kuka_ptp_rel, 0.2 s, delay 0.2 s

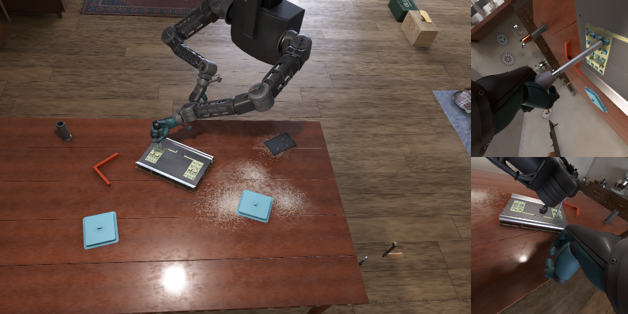R joints 41 38 -72 128 16 -82 90, 420 -25 96, 2 28 -96, 100 -8 0, 2, tips 17 34 107, 18 60 108, 7 43 74, -10 40 66. L joints 78 10 -110 68 -17 -50 27, 757 6 171, 90 43 -7, -42 90 8, 0, tips 36 -63 103, 20 -35 70, 6 -33 70, -9 -31 65. Torso joints 402. Base. Camera 1337 853 1419, -49 -34 -80, -65 76 8

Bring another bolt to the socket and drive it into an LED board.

R: PTP_REL {A1 0.01, A2 -0.05, A3 -0.01, A4 -0.02, A5 -0.01, A6 -0.01, A7 0.01}
R: GRIP(2.6)
L: PTP_REL {A1 0.07, A2 0.47, A3 0.01, A4 0.68, A5 -0.06, A6 -0.22, A7 -0.07}
L: SET_ring({ring_x -0.4, ring_y 0.0, ring_z 0.9})
